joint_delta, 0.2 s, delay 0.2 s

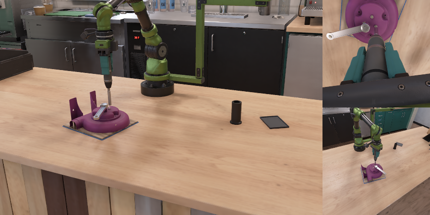R joints 19 23 27 83 -37 91 -123, 445 7 229, 0 1 -100, -97 -25 0, 33. Camera 1647 825 614, -84 -41 -36, -43 90 -2

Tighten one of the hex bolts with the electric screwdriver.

R504506498505503487502467
